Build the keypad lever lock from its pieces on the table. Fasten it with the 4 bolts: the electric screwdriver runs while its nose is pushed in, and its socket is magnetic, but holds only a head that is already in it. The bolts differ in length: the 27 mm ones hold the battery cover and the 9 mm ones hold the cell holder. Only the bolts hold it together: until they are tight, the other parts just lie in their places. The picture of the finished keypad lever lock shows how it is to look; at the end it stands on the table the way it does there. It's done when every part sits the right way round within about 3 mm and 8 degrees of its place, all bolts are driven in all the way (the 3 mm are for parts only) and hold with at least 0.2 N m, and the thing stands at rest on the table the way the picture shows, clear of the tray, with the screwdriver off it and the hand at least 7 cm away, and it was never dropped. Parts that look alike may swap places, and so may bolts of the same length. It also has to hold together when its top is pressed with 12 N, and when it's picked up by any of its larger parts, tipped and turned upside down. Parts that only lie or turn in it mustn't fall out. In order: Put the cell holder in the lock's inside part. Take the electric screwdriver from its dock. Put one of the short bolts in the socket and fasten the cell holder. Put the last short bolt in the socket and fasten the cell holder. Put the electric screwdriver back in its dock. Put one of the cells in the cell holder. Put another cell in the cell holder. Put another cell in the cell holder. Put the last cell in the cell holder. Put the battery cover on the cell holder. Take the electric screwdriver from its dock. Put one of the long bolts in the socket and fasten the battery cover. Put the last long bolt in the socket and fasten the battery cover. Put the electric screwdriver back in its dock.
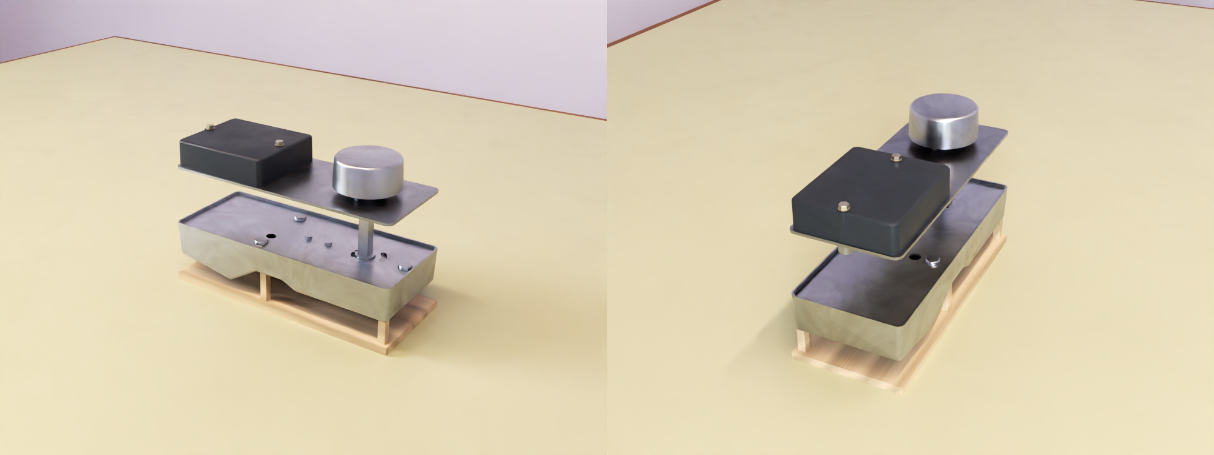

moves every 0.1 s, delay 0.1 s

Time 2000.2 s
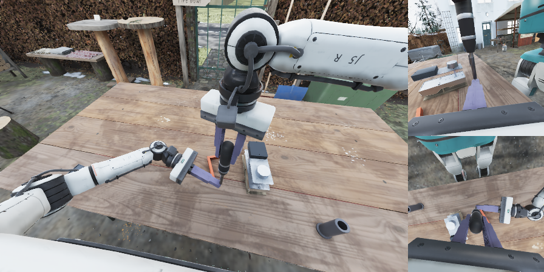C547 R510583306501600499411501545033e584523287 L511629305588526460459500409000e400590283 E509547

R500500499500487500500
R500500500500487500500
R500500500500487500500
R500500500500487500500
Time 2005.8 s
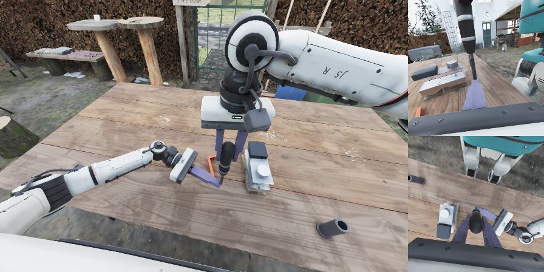C547 R510584305501600500400501506033e583532289 L511629305588527460459500409000e399590283 E509547

hold
hold
hold
hold
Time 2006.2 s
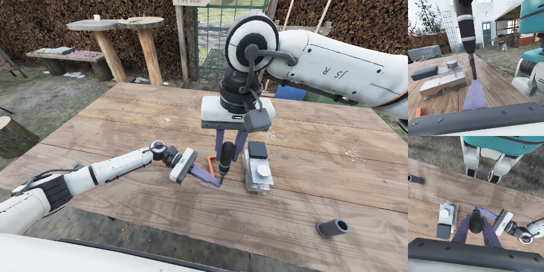C547 R510584305501600500400501506033e583532289 L511629305588526460459500409000e400590283 E509547

hold
hold
hold
hold
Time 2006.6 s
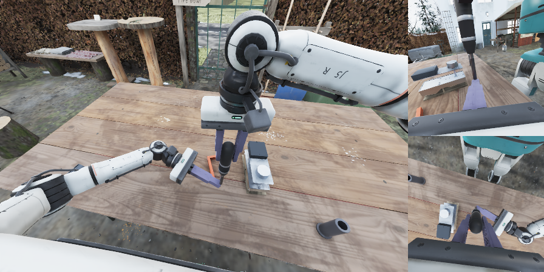C547 R510584305502600500400502506033e583532289 L511629305588527460459500409000e400590283 E509547

hold
hold
hold
hold
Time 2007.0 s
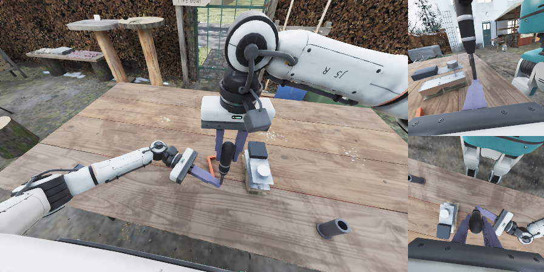C547 R510584305502600500400502506033e583532289 L511629305588526460459500409000e400590283 E509547

hold
hold
hold
hold
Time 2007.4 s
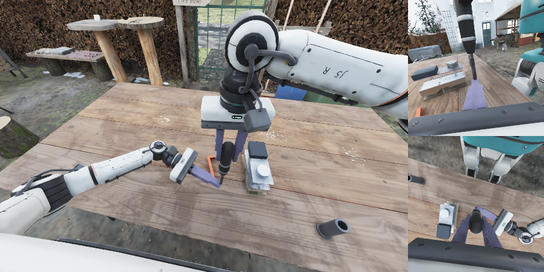C547 R510584305501600500400501506033e583532289 L511629305588527460459500409000e399590283 E509547

hold
hold
hold
hold
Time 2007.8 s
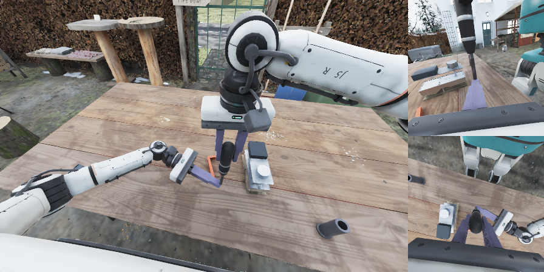C547 R510584305501600500400501506033e583532289 L511629305588527460459500409000e400590283 E509547

hold
hold
hold
hold
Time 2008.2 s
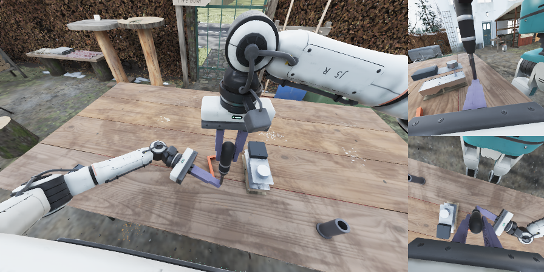C547 R510584305501600500400501506033e583532289 L511629305588526460459500409000e400590283 E509547

hold
hold
hold
hold
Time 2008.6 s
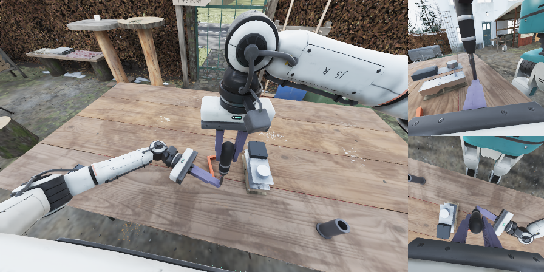C547 R510584305502600500400502506033e583532289 L511629305588526460459500409000e400590283 E509547

hold
hold
hold
hold
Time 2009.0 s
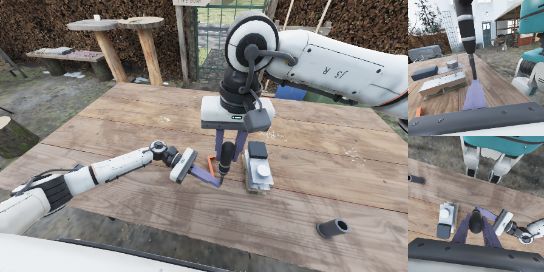C547 R510584305502600500400502506033e583532289 L511629305588527460459500409000e400590283 E509547

hold
hold
hold
hold
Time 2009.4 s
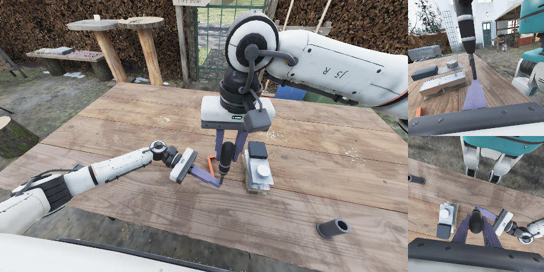C547 R510584305501600500400501506033e583532289 L511629305588527460459500409000e400590283 E509547

hold
hold
hold
hold
